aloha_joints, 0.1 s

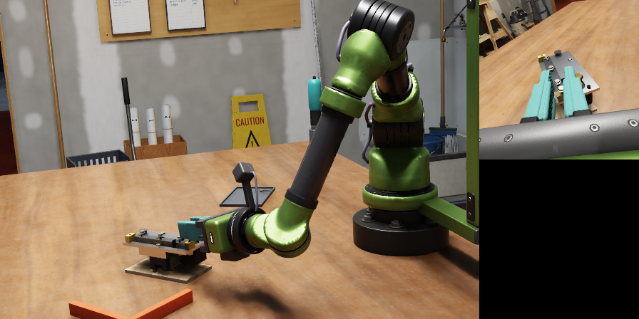R joints -63 50 -27 117 -89 79 -45, 385 39 90, 49 -86 -16, -87 -49 0, 16. Camera 561 1185 455, -22 -95 -22, -97 24 -7
[-1.096, 0.876, -0.472, 2.039, -1.546, 1.385, -0.784, 0.17]

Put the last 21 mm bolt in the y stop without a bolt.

[-1.056, 0.804, -0.417, 2.052, -1.577, 1.461, -0.789, 0.17]
